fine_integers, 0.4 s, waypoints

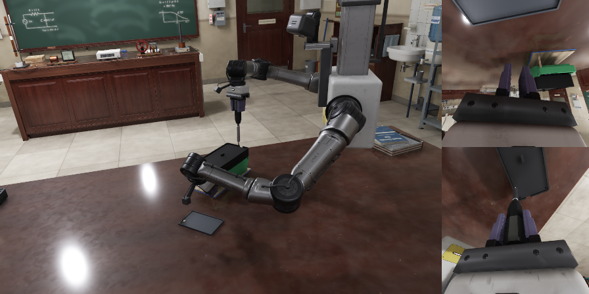R 466 23 324, 0 10 -100, 79 -61 -6, 29. L 527 368 104, -18 -48 -86, 80 -58 16, 17. Base. Camera 233 1435 779, 20 -89 -41, -98 -20 -6
46596,2327,32446,-27416,-13486,-699,2900,52749,36834,10436,24448,11752,-5447,1747,0,0,0

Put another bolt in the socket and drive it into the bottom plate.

52009,-3374,32213,-28084,-13663,-127,34,60574,42819,9094,28716,9750,-1676,1447,-4,7,2
